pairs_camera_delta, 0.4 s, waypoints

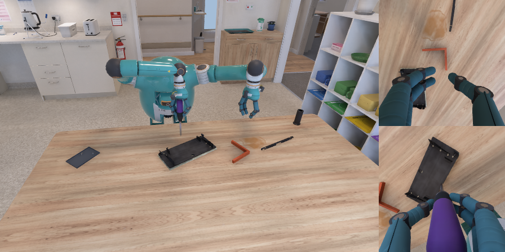R -48 -69 1219, 1 89 45, -91 -18 37, 24, tips 0 -20 144, 12 22 145, -12 20 146. L 292 -61 1119, 0 84 55, 53 47 -71, 24, tips 0 21 145, 12 -20 147, -12 -20 147. Base. Camera 1586, 0 -84 -55

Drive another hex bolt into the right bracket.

R: position x=+93 y=+3 z=+9 rotation rx=+6.8 ry=-11.7 rz=-6.1 grip=-15 thumb thumb_x=+0 thumb_y=+26 thumb_z=-12 index index_x=+0 index_y=-24 index_z=-10 middle middle_x=+0 middle_y=-21 middle_z=-9 | L: position x=+0 y=+1 z=+1 rotation rx=+0.1 ry=+0.0 rz=+0.0 grip=+1 thumb thumb_x=+0 thumb_y=+1 thumb_z=+0 index index_x=+0 index_y=+0 index_z=+0 middle middle_x=+0 middle_y=-1 middle_z=+0 | base forward=+0 left=+0 turn_left=+0.0
